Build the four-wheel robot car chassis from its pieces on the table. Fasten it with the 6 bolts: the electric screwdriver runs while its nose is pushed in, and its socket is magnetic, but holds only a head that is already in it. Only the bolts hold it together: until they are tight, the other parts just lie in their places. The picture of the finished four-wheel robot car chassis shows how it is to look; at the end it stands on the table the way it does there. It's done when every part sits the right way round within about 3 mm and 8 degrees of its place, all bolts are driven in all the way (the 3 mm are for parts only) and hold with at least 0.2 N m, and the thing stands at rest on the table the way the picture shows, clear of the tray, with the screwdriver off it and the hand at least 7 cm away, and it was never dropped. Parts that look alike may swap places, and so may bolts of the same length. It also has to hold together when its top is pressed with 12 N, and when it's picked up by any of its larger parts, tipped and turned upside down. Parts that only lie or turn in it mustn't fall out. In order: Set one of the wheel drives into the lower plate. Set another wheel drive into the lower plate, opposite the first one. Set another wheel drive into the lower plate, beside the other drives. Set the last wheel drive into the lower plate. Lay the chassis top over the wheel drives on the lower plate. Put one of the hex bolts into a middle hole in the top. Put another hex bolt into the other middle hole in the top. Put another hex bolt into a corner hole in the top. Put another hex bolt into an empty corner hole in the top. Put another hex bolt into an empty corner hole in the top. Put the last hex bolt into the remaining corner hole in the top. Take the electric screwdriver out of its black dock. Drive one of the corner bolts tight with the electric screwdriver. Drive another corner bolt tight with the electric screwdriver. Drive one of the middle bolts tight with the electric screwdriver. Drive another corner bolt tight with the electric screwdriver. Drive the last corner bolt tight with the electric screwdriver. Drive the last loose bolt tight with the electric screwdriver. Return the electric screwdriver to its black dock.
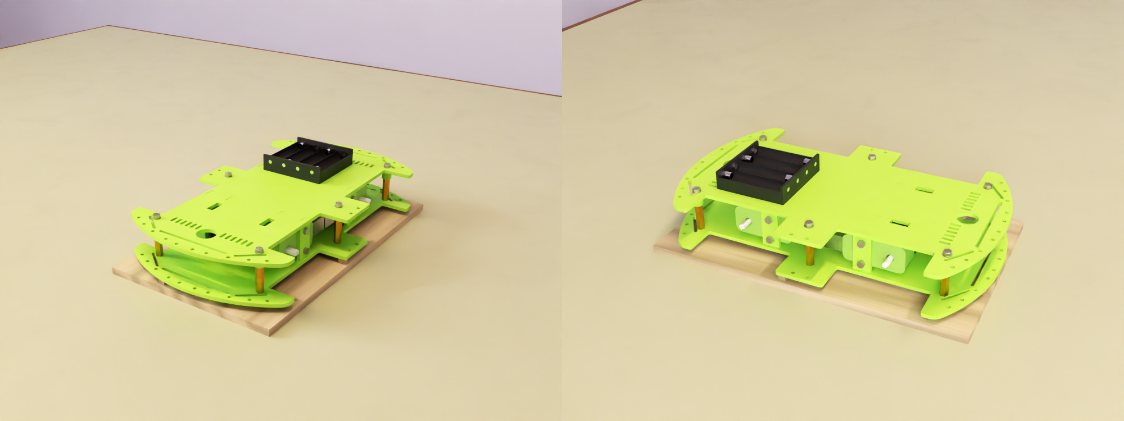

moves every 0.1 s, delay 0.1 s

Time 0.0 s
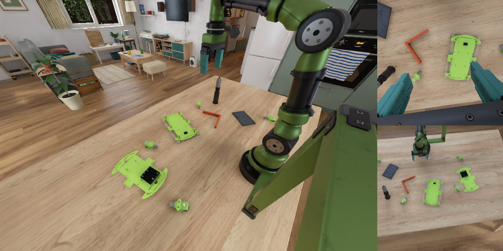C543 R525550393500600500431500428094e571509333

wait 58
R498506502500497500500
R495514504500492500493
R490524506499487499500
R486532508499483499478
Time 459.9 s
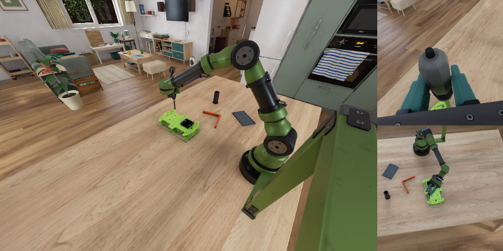C543 R482589424504549587600499496036e545522350

R533500480500504500500
R525504484
R515506490
R507504495500501500500
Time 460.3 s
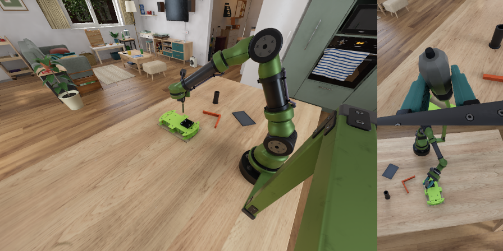C543 R494590416507549587600499492036e550518346

hold
hold
hold
hold
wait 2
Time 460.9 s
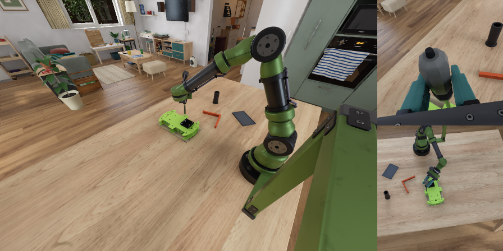C543 R495591416508549587600499491036e550518345

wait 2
R500500499
R500502497
R500503496e500501503
R499503496
R500503497
R499503498
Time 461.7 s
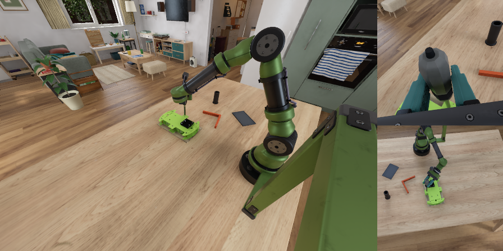C543 R495592414508549587600499491036e550518346

R500502500
R500502500
R500502500
R500502500
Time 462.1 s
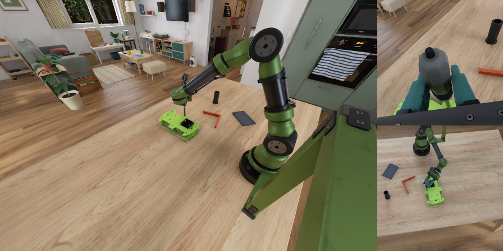C543 R495594414508549587600499491036e549518347

R500503500
R500505500
R500505500
R501506500
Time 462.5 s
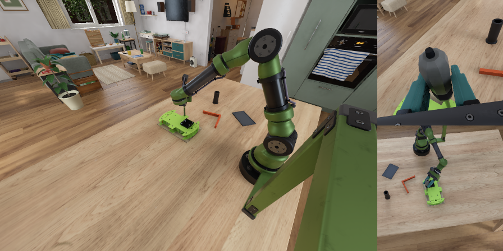C543 R494594414508549587600499491036e549519347

hold
R500505500
hold
hold
